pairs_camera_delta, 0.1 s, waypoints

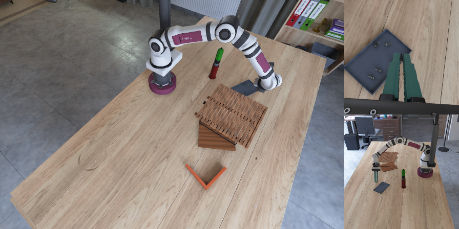R 484 -163 845, 32 -11 94, 91 32 -27, 6. Camera 725, 0 -50 -87

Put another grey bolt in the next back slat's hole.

position x=-19 y=+18 z=-69 rotation rx=-12.1 ry=+0.1 rz=-1.7 grip=-6
